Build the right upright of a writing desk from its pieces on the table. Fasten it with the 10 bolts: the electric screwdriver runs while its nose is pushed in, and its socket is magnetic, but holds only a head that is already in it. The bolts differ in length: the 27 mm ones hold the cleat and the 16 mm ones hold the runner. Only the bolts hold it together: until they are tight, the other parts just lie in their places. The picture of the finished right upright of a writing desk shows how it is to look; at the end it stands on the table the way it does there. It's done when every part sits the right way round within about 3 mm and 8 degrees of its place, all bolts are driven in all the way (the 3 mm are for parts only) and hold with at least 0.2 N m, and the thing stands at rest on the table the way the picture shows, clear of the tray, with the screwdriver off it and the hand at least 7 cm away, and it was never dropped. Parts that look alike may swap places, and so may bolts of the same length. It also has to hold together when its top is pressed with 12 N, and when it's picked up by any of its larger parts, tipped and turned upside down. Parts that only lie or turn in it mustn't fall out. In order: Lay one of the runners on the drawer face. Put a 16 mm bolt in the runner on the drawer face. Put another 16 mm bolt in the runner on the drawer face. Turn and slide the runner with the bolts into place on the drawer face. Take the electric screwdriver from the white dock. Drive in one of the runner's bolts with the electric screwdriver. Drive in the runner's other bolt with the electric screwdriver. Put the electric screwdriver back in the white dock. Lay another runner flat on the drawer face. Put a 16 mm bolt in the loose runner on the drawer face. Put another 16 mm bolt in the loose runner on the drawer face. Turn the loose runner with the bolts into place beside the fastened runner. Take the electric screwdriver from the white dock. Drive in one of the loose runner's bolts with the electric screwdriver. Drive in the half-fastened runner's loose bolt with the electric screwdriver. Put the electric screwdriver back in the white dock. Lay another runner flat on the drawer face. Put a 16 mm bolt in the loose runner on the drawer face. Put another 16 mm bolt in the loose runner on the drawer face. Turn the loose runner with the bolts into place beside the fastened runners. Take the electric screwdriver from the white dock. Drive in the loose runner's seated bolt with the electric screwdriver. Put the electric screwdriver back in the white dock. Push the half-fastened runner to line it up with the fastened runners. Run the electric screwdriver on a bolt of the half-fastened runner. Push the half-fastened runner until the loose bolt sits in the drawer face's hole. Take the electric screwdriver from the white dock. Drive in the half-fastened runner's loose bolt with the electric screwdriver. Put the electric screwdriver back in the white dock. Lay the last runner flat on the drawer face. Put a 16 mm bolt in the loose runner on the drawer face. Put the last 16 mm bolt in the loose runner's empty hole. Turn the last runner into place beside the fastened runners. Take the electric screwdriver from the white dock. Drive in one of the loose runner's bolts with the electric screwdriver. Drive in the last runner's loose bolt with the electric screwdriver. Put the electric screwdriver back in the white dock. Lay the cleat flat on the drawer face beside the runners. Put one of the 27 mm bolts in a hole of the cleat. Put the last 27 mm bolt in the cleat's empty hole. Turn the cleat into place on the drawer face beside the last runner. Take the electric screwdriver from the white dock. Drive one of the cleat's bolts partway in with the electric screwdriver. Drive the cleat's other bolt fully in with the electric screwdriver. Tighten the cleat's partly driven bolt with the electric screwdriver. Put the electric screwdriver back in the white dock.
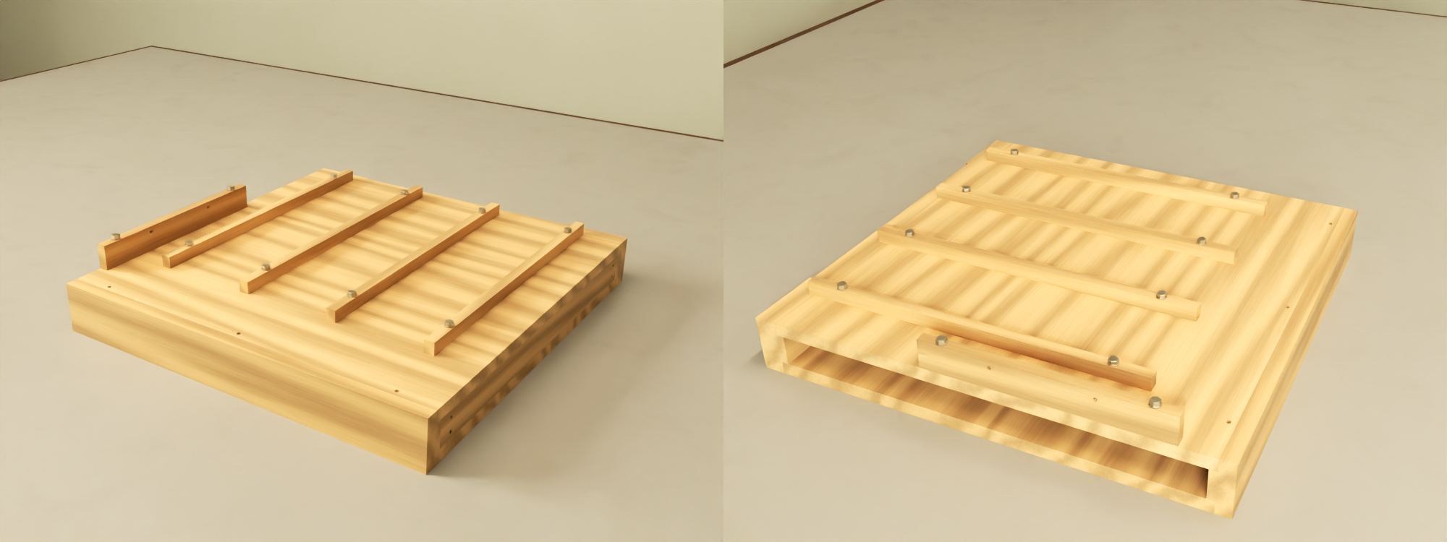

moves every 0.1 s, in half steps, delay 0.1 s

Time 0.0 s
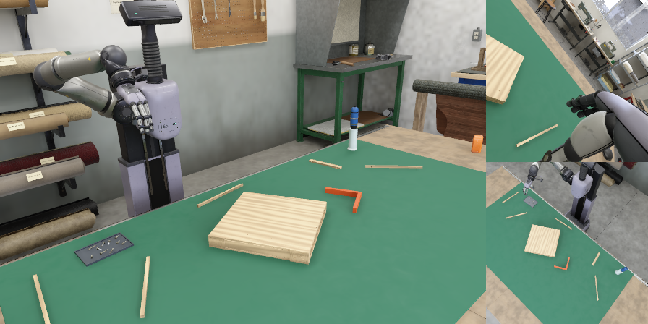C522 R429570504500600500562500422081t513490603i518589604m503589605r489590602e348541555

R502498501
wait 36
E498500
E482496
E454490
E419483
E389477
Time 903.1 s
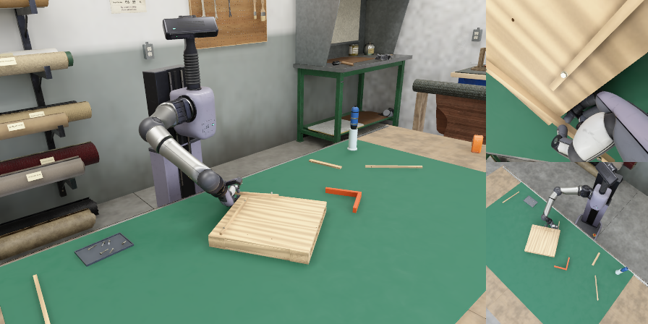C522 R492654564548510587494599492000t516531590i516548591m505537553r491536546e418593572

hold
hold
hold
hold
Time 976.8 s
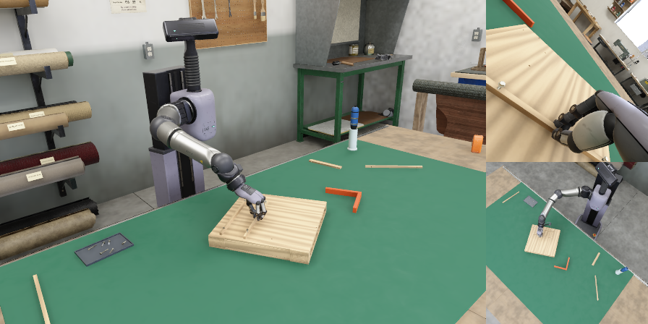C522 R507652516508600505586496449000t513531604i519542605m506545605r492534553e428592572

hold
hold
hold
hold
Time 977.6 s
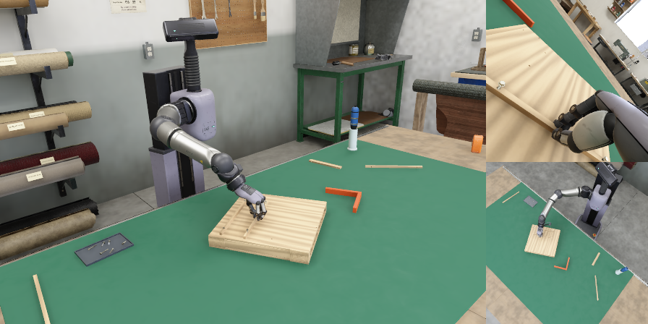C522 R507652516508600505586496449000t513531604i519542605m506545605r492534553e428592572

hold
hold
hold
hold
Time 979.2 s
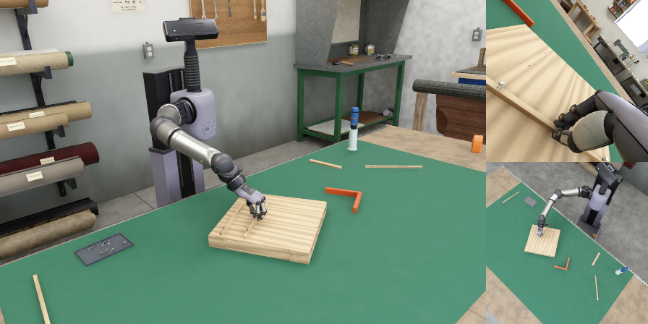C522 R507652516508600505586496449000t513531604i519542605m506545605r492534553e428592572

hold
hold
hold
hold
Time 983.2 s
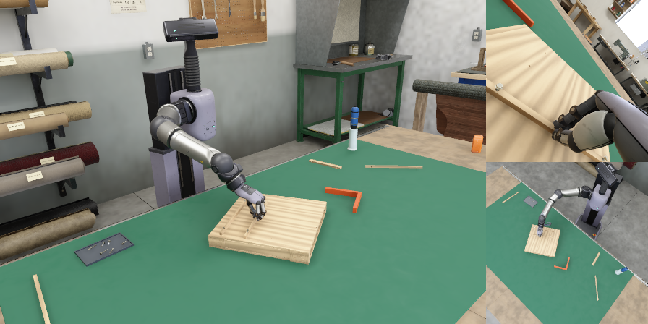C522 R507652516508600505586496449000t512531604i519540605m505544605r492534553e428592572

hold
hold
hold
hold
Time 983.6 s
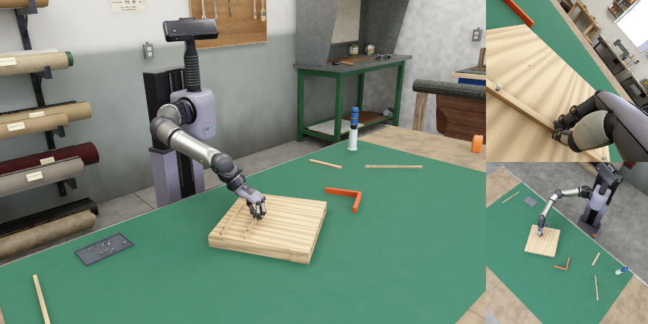C522 R507652516508600505586496449000t512531604i519540605m505544605r492534553e428592572

hold
hold
hold
hold
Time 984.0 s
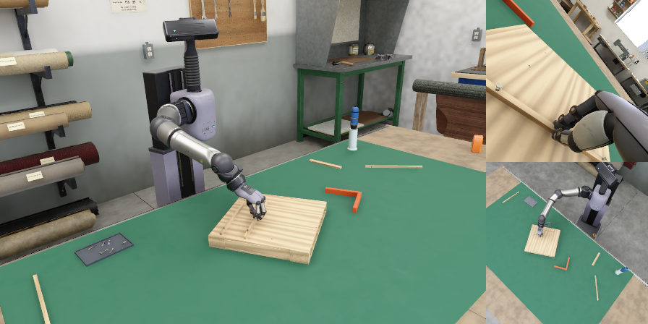C522 R507652516508600505586496449000t512531604i519540605m505544605r492534553e428592572

hold
hold
R499500502
hold
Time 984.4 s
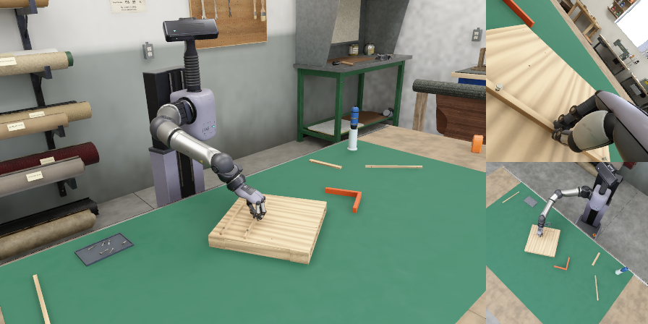C522 R507652516508600505586496449000t512531604i519540605m505544605r492534553e428592572

hold
hold
hold
hold
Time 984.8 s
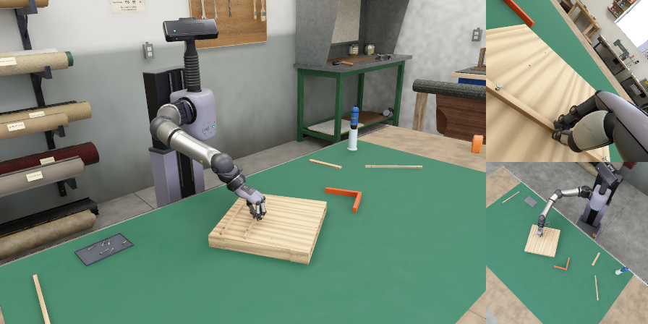C522 R507652516508600505586496449000t512531604i519540605m505544605r492534553e428592572

hold
hold
hold
hold
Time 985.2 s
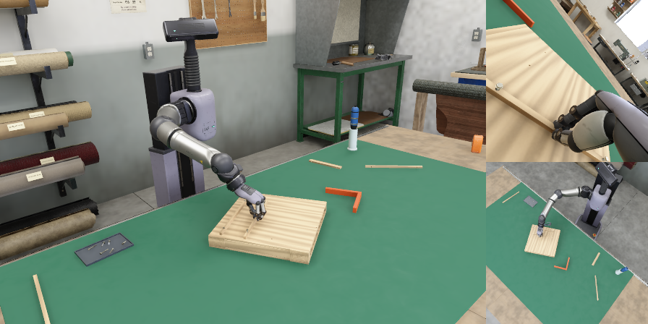C522 R507652516508600505586496449000t512531604i519540605m505544605r492534553e428592572

hold
hold
hold
hold
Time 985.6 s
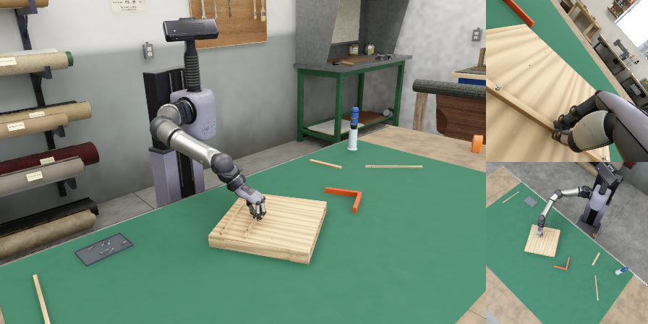C522 R507652516508600505586496449000t512531604i519540605m505544605r492534553e428592572

hold
hold
hold
hold
hold
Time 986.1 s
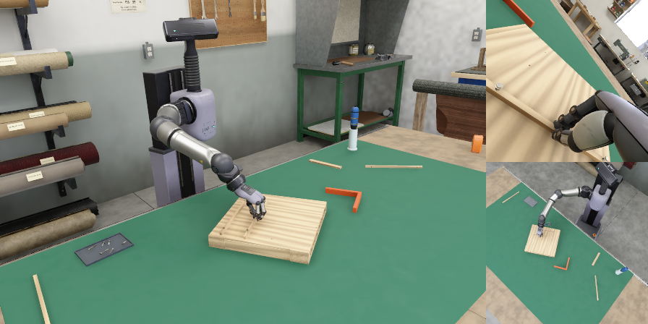C522 R507652516508600505586496449000t512531604i519540605m505544605r492534553e428592572

hold
hold
hold
hold
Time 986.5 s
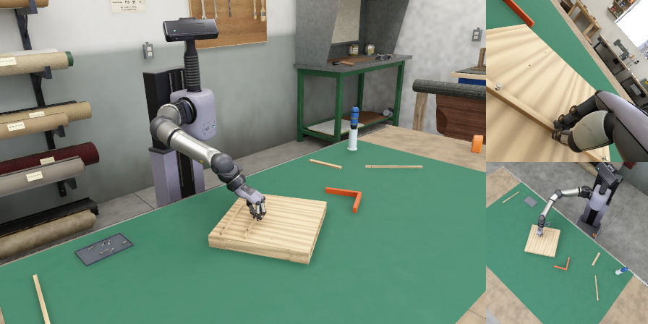C522 R507652516508600505586496449000t512531604i519540605m505544605r492534553e428592572

hold
hold
hold
hold
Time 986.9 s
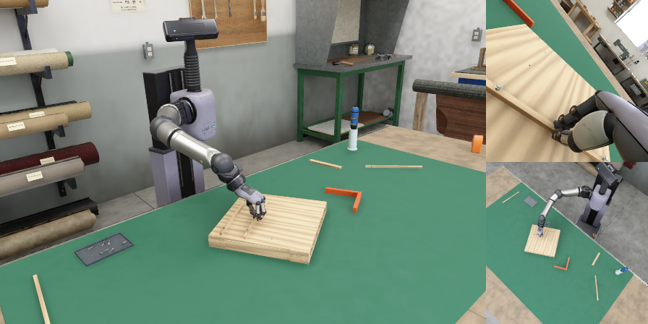C522 R507652516508600505586496449000t512531604i519540605m505544605r492534553e428592572

hold
hold
hold
hold
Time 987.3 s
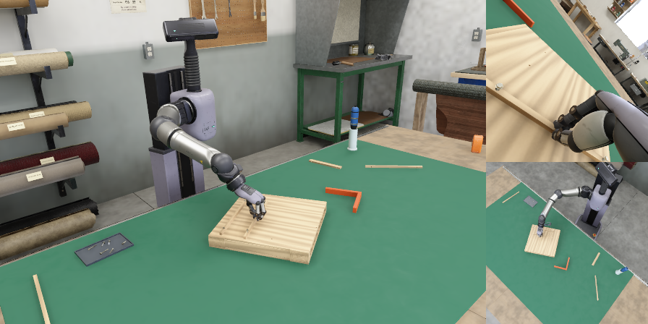C522 R507652516508600505586496449000t512531604i519540605m505544605r492534553e428592572

hold
hold
hold
hold
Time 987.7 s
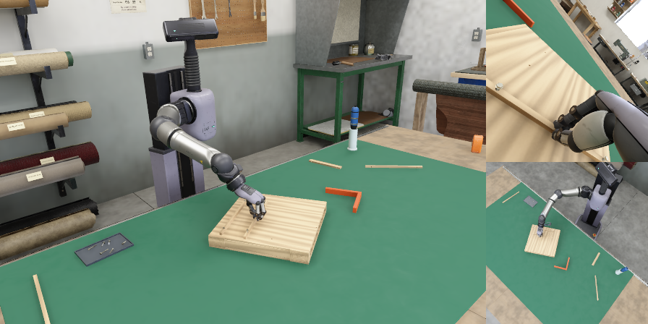C522 R507652516508600505586496449000t512531604i519540605m505544605r492534553e428592572

hold
hold
hold
hold
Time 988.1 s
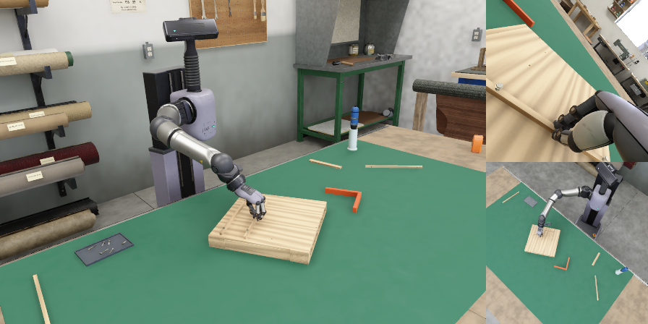C522 R507652516508600505586496449000t512531604i519540605m505544605r492534553e428592572

hold
hold
hold
hold
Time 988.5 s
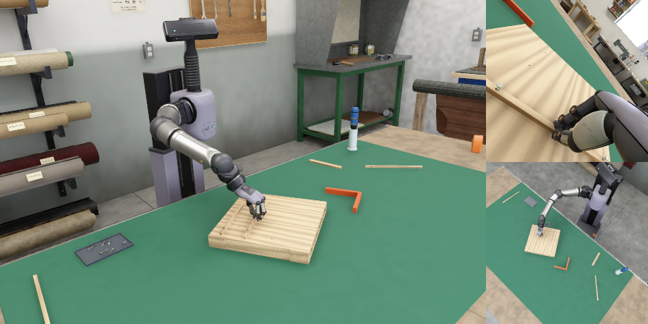C522 R507652516508600505586496449000t512531604i519540605m505544605r492534553e428592572

hold
hold
hold
hold
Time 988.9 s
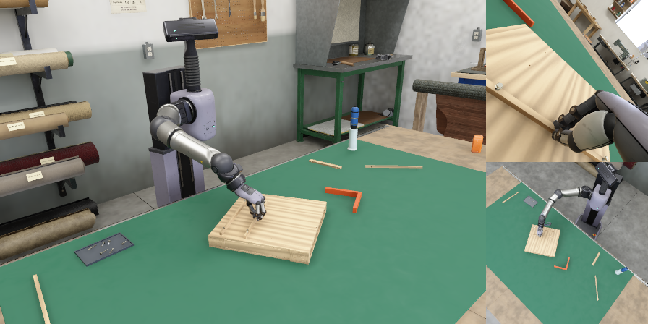C522 R507652516508600505586496449000t512531604i519540605m505544605r492534553e428592572

hold
hold
hold
hold
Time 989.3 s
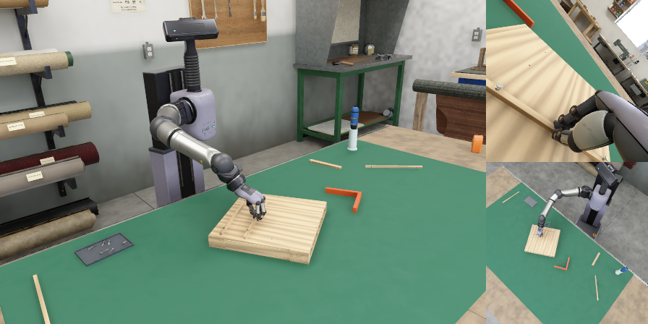C522 R507652516508600505586496449000t512531604i519540605m505544605r492534553e428592572

hold
hold
hold
hold
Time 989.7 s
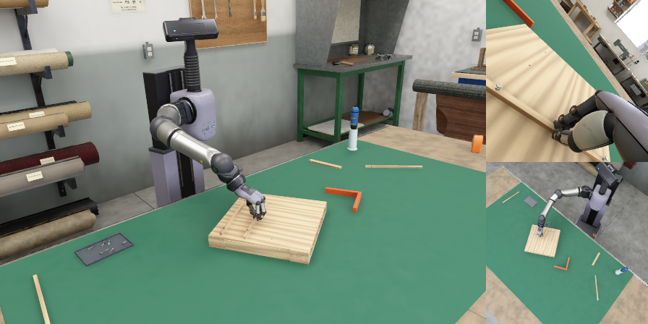C522 R507652516508600505586496449000t512531604i519540605m505544605r492534553e428592572

hold
hold
hold
hold
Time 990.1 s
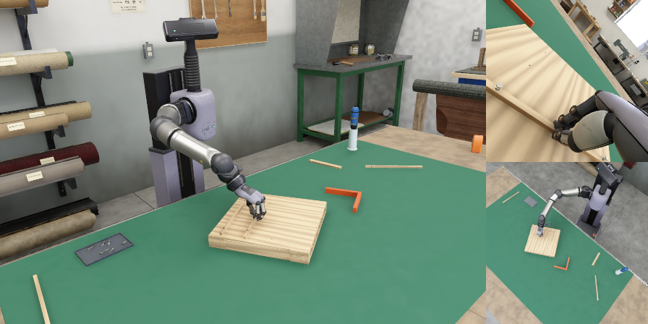C522 R507652516508600505586496449000t512531604i519540605m505544605r492534553e428592572

hold
hold
hold
hold
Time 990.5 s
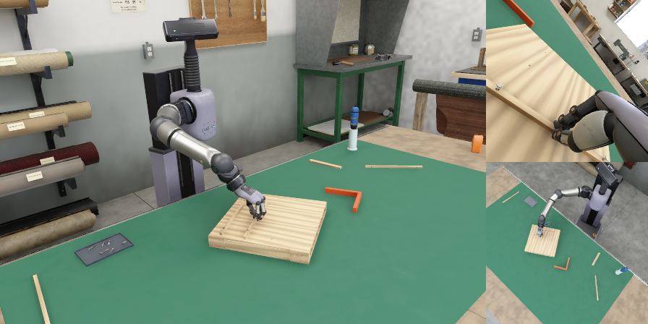C522 R507652516508600505586496449000t512531604i519540605m505544605r492534553e428592572

hold
hold
hold
Rt501505499m500498499
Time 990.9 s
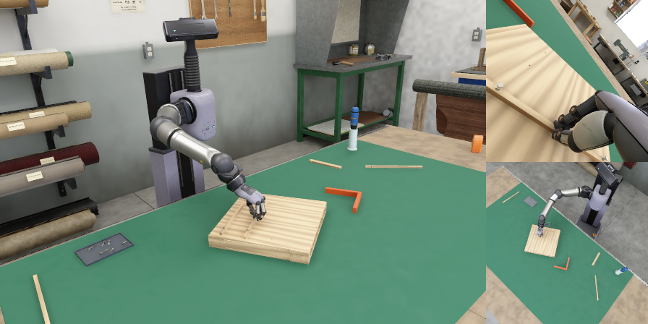C522 R507652516508600505586496449000t512531604i519540605m505544605r492534553e428592572

hold
Rr500500499
hold
Rt501503499
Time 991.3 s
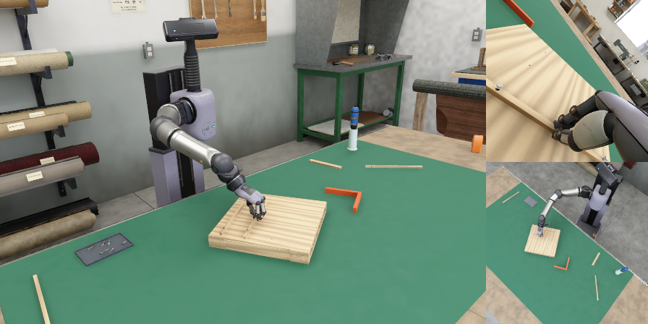C522 R507652516508600505586496449000t512531605i519540605m505544605r492535553e428592572

Rt500501500m500499500r500500501
Rt500499500i500501500m500501500r500500501
Rt500497500i500503501m500503500
Rt500497500i501505502m500504500
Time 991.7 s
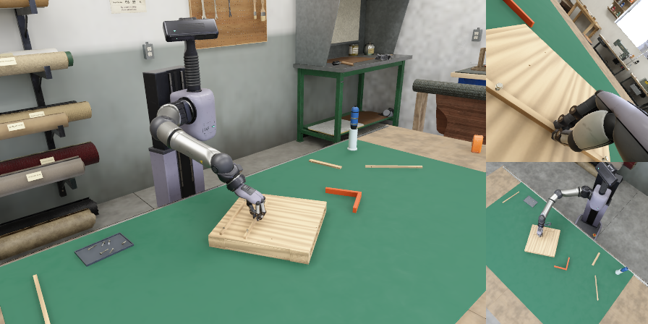C522 R507652516508600505586496449000t512530605i519540605m505544605r492534553e428592572

hold
R501498503t500499500i500506501
hold
Rt501498500i499505500m500502500
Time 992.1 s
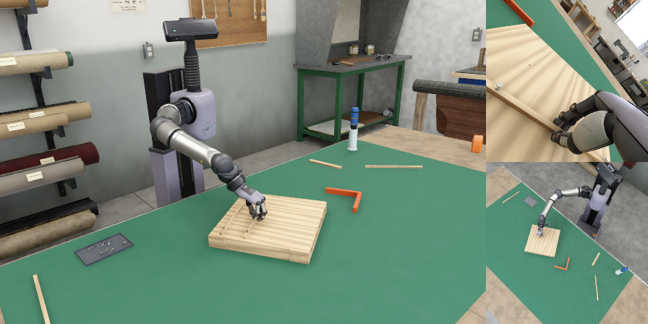C522 R507652516508600505586496449006t512528605i520546606m505548605r492535553e428592572

Rt501498500i500503499
Rt501498500m500502500
Rt500499500
Rt500496500i500505500m500504500r500500501
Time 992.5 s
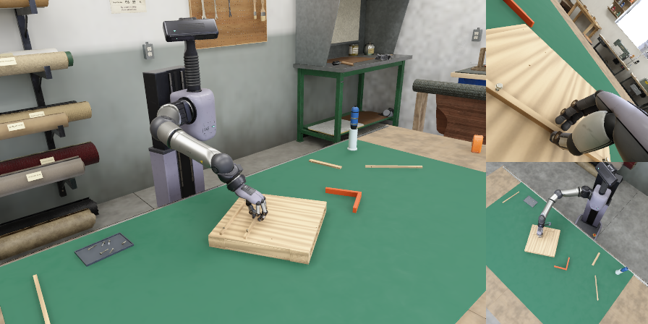C522 R507652516508600505586496449010t512526605i519549605m505550605r492535553e428592572

Rt500497500i500504500r500499502
hold
hold
Rt500499500
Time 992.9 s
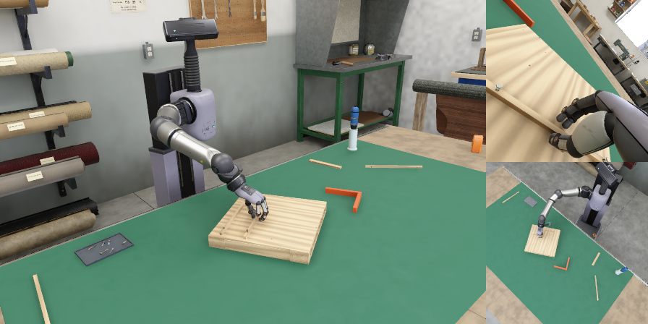C522 R507652516508600505586496449017t512524604i519553605m505553605r492534555e428592572

hold
hold
hold
hold
hold
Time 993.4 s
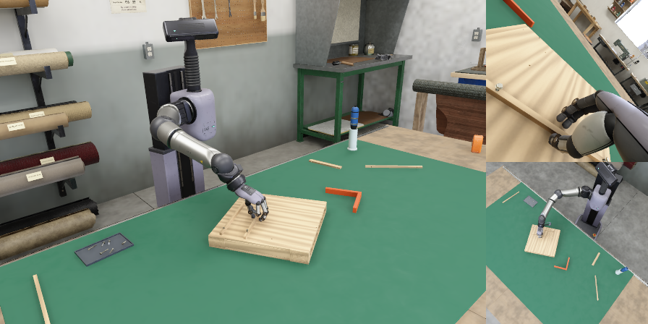C522 R507652516508600505586496449017t512523604i519553605m505553605r492534555e428592572

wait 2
R499496502
R499488502
R499478502t500501500
R499468502t500502500
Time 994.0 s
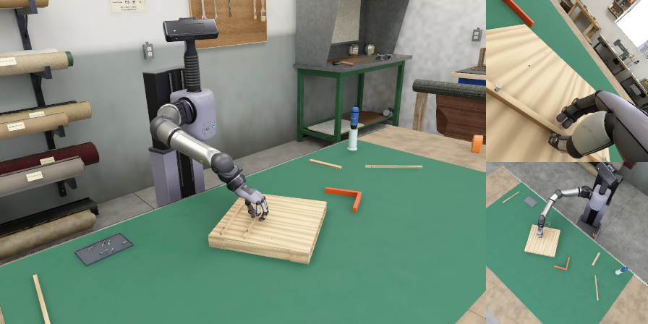C522 R507651516508600505586496449017t512523604i519553605m505553605r492534555e428592572

R499466502
R499474502
hold
hold
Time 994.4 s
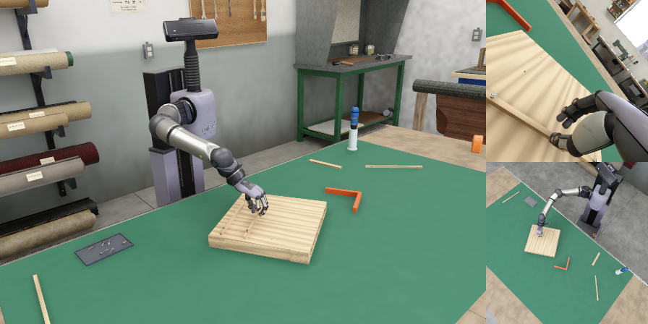C522 R507647516508600505586496449015t512525604i519553605m505553605r492534555e427590572

hold
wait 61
R501498509
R508498526498494499500e485504499
R513498545497488497500
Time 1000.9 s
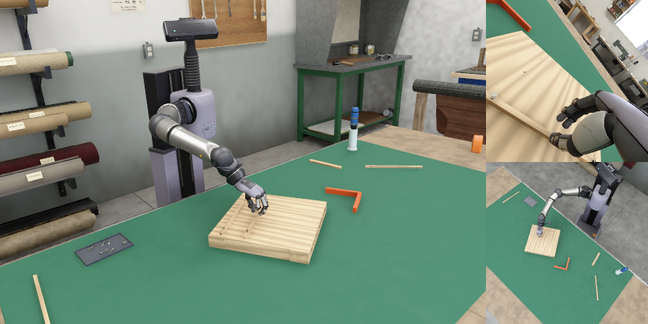C522 R507647516508600505586496449015t512525604i519553605m505553605r492534555e427590572

R517496559497482497500
R518498568497480497500
R519500571497478497500
R517506566499480497500
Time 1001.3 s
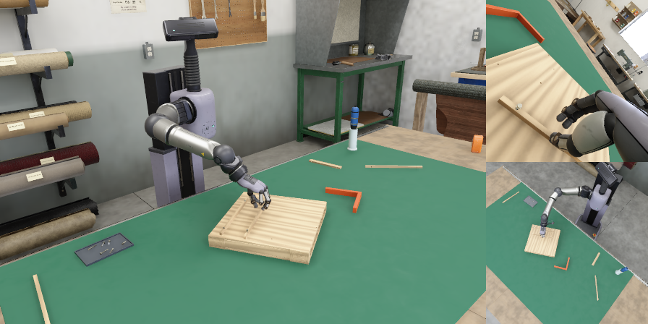C522 R509647525509599504590494457015t512525604i519553605m505553605r492534555e423590572

R513516547499486497500
R509526529
R503526514
R504522508
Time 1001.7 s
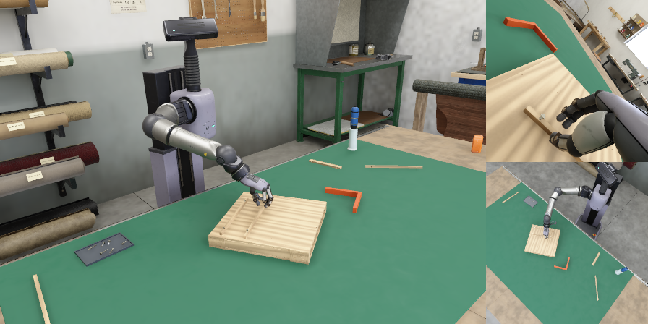C522 R511649532510599504593492463015t512525604i519553605m505553605r492534555e421590572

hold
hold
R499500502
hold
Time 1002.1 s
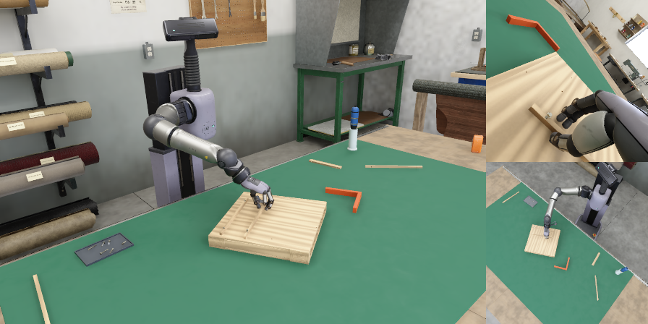C522 R512652532510599504593492464015t512525604i519553605m505553605r492534555e422591572

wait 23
R502498501
R504498501
R506498500
hold
R504498499
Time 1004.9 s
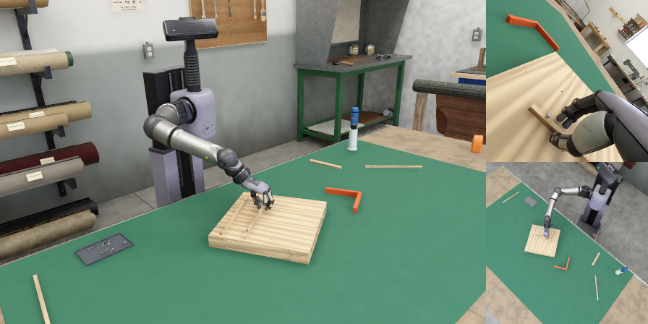C522 R512652532510599504593492464015t512525604i519553605m505553605r492534555e422591572

hold
hold
R502496501
R504496501
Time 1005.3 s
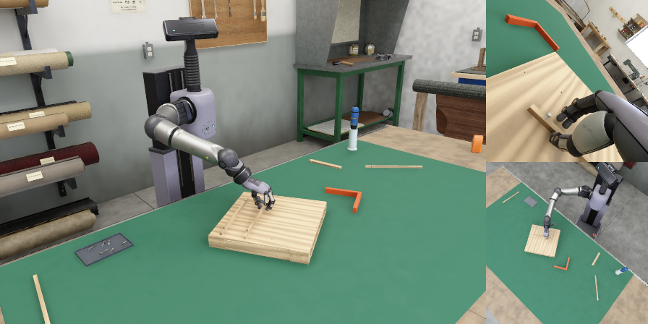C522 R513652532510599504593492464015t512525604i519553605m505553605r492534555e423591572

R504498499
hold
R502498501
hold
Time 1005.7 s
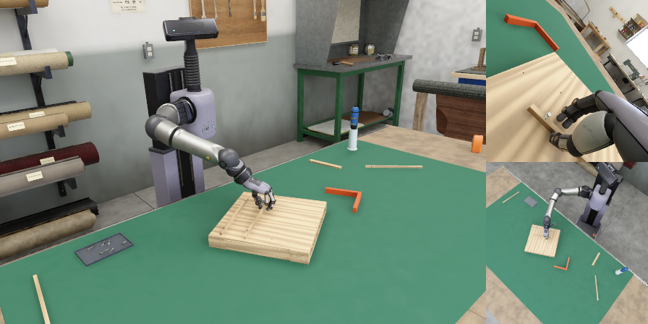C522 R513652531510599504593492464015t512525604i519553605m505553605r492534555e424591572

hold
hold
hold
hold
